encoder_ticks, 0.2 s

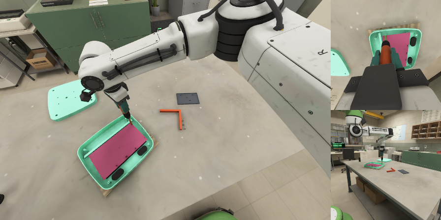R joints 14 94 -105 96 93 -74 142, 842 249 958, -1 1 -100, -87 -50 1, 30. Torso joints 454. Base. Head -20 56. Camera 509 171 1363, 52 -19 -83, -34 -94 0
2204,3116,849,3145,3105,1205,3662,30,454,0,0,2048,1822,2686

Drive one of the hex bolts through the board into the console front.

2204,3115,848,3146,3101,1205,3663,0,454,0,0,2048,1823,2686
